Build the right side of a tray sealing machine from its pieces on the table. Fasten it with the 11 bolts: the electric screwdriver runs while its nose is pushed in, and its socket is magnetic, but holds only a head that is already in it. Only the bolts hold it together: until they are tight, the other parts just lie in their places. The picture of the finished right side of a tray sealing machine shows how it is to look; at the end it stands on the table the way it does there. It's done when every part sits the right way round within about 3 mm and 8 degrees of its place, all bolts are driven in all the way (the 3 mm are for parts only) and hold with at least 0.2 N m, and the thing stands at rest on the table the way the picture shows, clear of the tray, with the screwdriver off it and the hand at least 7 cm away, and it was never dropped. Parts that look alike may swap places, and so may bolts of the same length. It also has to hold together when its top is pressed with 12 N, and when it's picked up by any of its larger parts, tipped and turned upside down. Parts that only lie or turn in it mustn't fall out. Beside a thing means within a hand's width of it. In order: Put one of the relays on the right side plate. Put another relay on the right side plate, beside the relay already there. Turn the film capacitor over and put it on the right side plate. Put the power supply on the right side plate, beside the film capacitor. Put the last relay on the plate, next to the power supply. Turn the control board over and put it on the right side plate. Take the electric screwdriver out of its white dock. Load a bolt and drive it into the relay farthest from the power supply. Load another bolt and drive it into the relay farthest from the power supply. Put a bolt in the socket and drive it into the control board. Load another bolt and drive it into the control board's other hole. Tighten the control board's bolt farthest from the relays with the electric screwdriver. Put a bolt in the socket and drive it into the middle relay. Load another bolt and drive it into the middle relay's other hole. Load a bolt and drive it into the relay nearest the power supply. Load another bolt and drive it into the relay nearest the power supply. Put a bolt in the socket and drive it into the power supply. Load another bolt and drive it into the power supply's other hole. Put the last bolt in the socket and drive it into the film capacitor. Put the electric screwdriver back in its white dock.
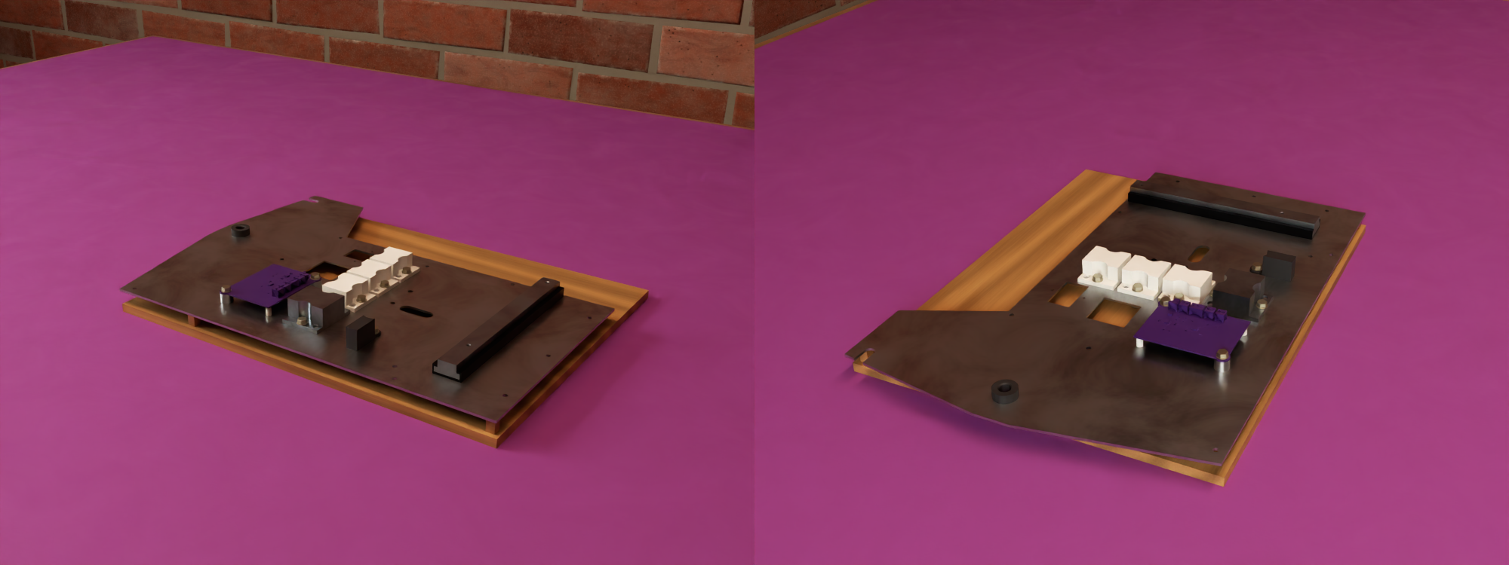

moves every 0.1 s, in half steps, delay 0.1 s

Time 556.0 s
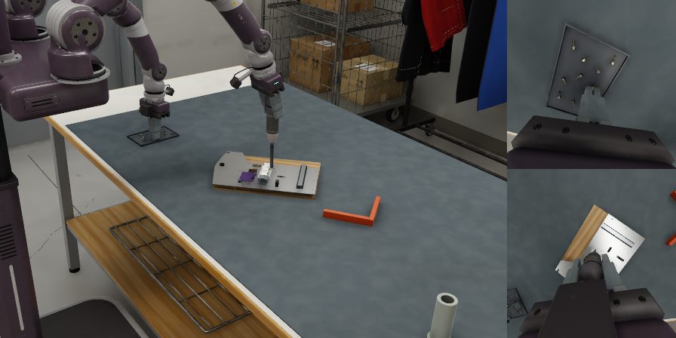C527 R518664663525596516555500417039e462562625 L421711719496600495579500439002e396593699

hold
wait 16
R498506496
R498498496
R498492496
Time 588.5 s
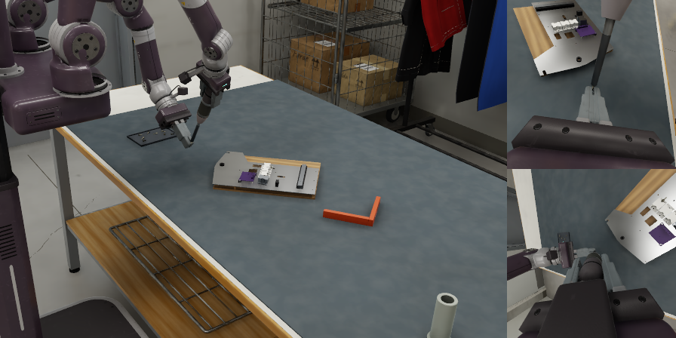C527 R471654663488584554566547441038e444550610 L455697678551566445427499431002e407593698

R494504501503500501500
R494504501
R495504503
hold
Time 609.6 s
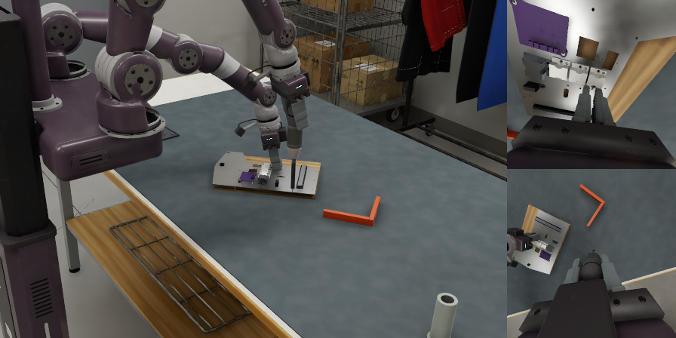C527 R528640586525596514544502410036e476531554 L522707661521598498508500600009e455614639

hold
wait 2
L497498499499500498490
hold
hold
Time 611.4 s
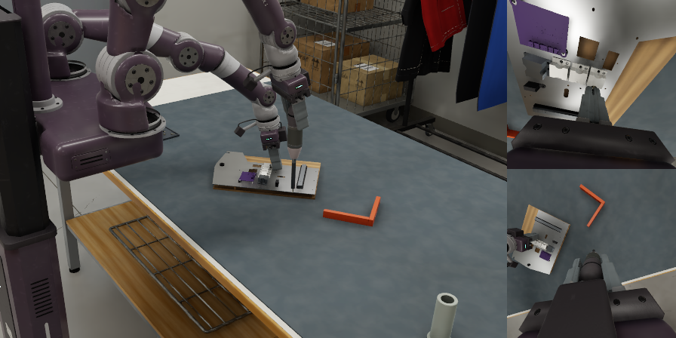C527 R528640586525596514544502410036e476531554 L522707661522597498508500600002e455613639

L497486499
L500478500
L498476501
L496472502
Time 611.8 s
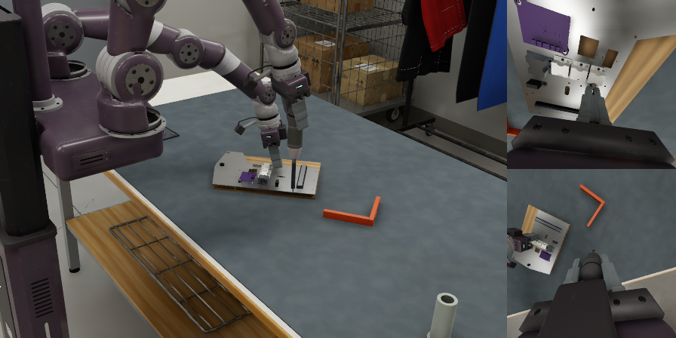C527 R528640586525596514544502410036e476531554 L522704661522597498508500600002e455609639

L494464501
L493462499
L493470499
L496482500
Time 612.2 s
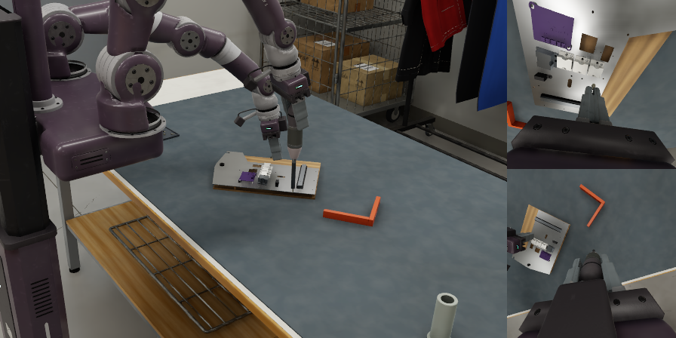C527 R528640586525596514544502410036e476531554 L521698662523597498508500600002e456602640

hold
hold
hold
hold
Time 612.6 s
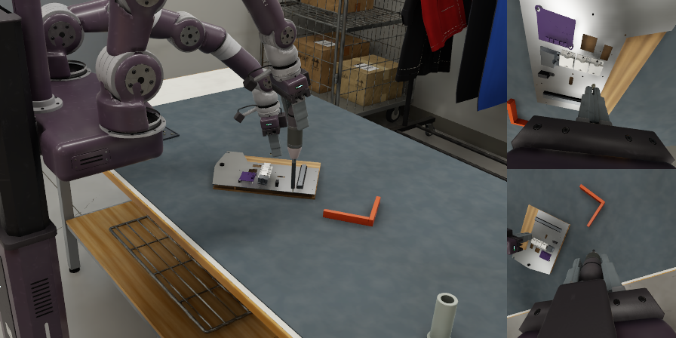C527 R528640586525596514544502410036e476531554 L521696662522597498508501600002e456600640

hold
hold
hold
hold
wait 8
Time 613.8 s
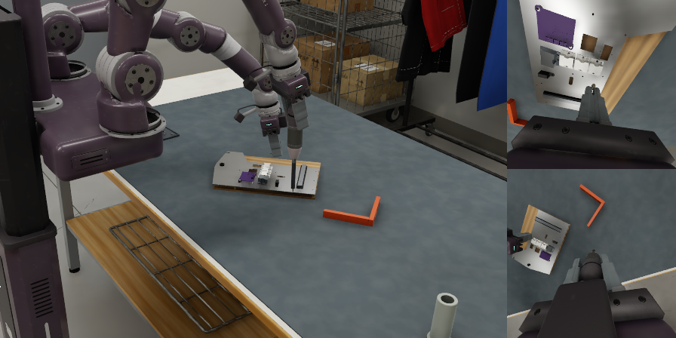C527 R528640586525596514544502410036e476531554 L521696662522597498508500600002e456600640

hold
hold
hold
hold
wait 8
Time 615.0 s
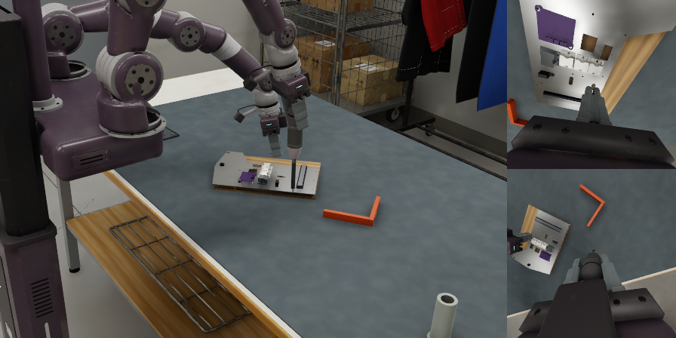C527 R528640586525596514544502410036e476531554 L521696662522597498508500600002e456600640

hold
hold
hold
hold
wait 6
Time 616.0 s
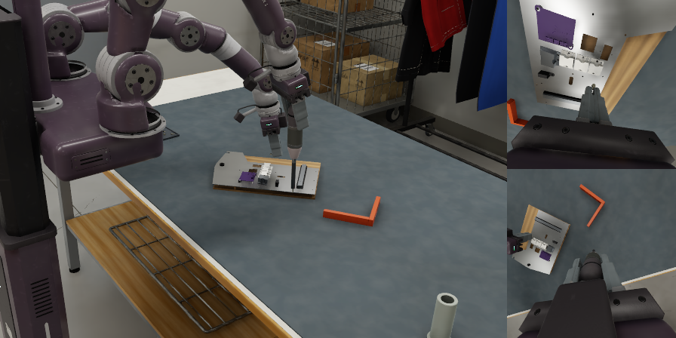C527 R528640586525596514544502410036e476531554 L521696662522597498508500600002e456600640

hold
R502498504 L492496502500496500500
R512502512500498500500 L481498502499488503500
R524510524500496500500 L465500505498476505500
R540518539500494500500 L446500507496462506500
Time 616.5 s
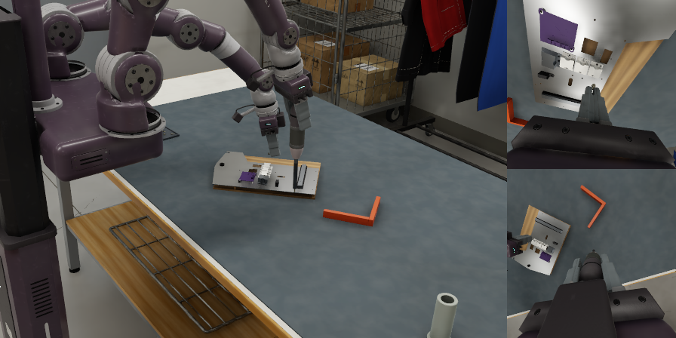C527 R531641588525596514545502411036e477532555 L519696662521598499501501600002e456598640

R549522548501492497500 L433498509496450506500
R555524552501490497500 L425498508497444508500
R557524553501490497500 L421500510500440509500
R558524555501490497500 L421502510499438507500
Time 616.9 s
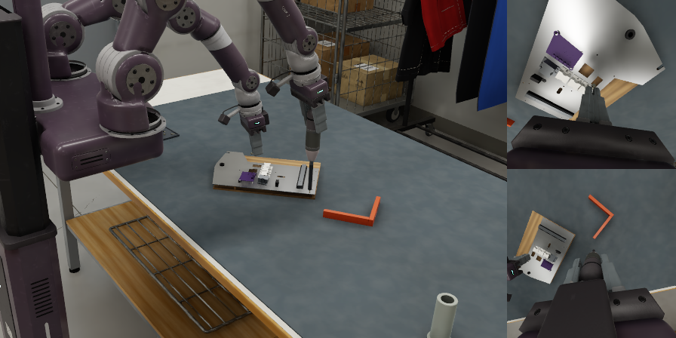C527 R542647599524596515551501414036e486541562 L504696664516599504463502593002e453589641

R553522553502490499500 L423502509499438507500
R543518542502492499500 L422500512501440506500
R531512530 L423498514502440504500
R520506519501498497500 L422496512503438503500
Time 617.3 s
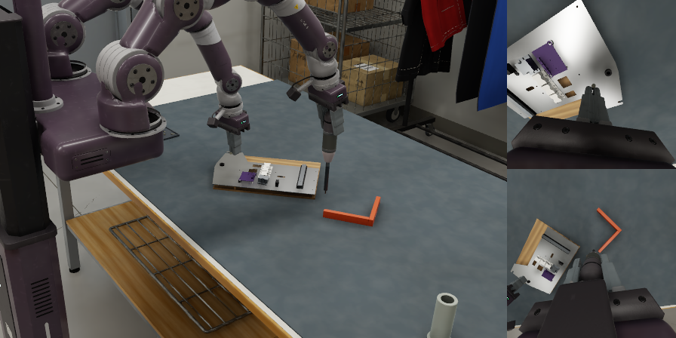C527 R553653609523596517556501417036e495552568 L488697667509599510426500567002e449582642

R509500511501498497500 L419496511505438502500
R502498504 L418498513505438502500
L418500513507440501500
L424500513508442498500
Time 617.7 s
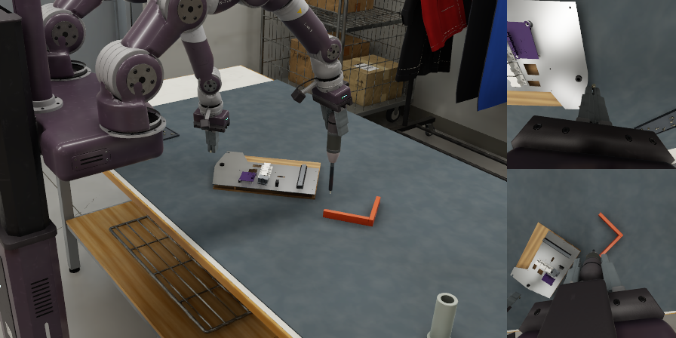C527 R556654611523596517557501418036e497556570 L469697670501599517402498521002e441578643

L434500510508448498500
L444500508506456499500
L456500505504468500500
L471498504504478498500
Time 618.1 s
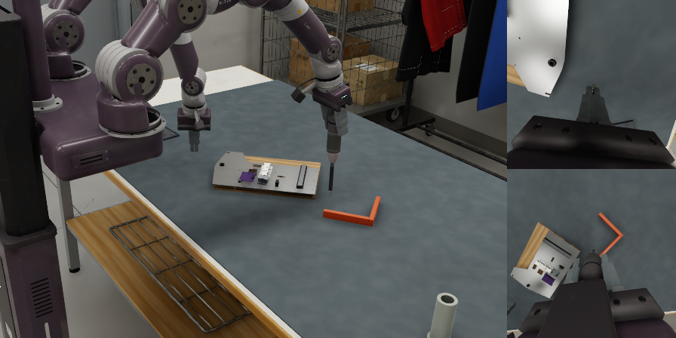C527 R556654611523596517557501418036e497556570 L458697671497598521401499490002e434578642

L483498501504488498500
L491498500
hold
hold
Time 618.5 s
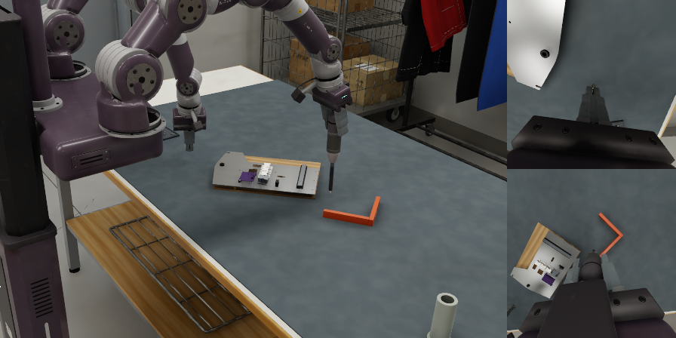C527 R556654611523596517557501418036e497556570 L455697672496597522402500482002e432578641

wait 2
B500502500
B500511500
B501523500
B501536500
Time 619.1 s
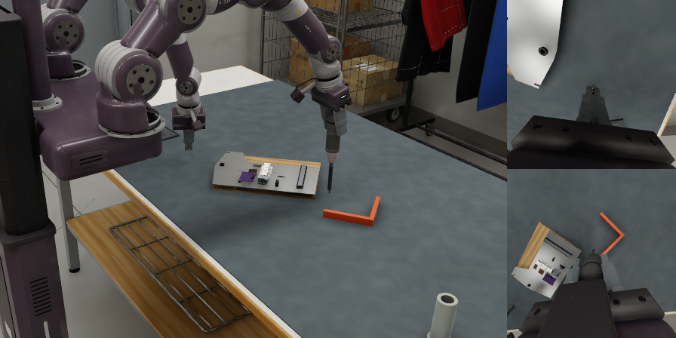C527 R554654614523596518557502418036e494556574 L453697675495597523402499482002e429578645

B501546501
B501554501
B501560500
B501563500
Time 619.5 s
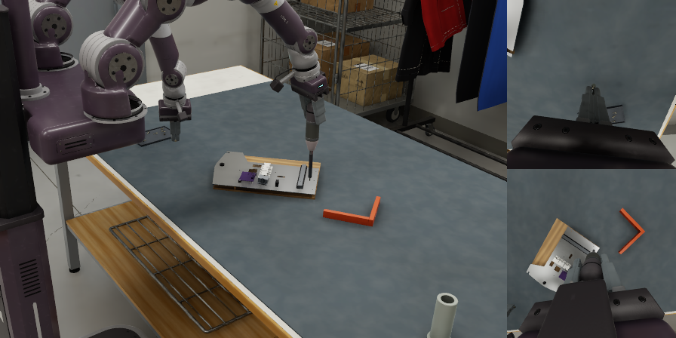C527 R541654632523596517557501418036e484556588 L440697692496597522402500482002e419578658

B501562501
B501558501
B501553500
B501545500
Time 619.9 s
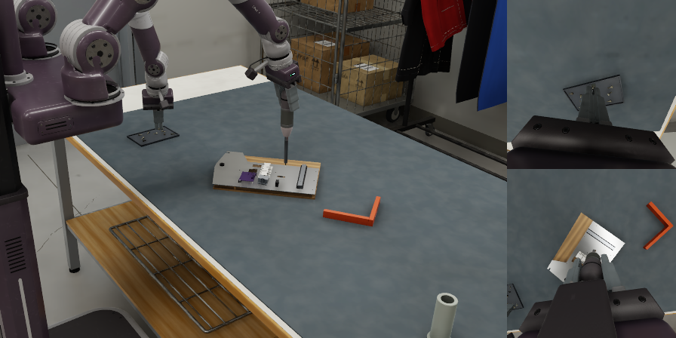C527 R526654654524596517557501418036e469556609 L425697714496597522402500482002e404578680

B501534500
B500521500
B500509500
hold
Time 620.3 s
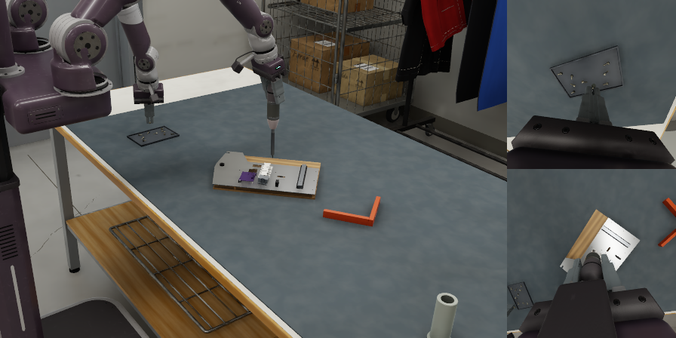C527 R518654664524596517557501418036e460556622 L417697725496597522402500482002e395578692

hold
hold
hold
hold
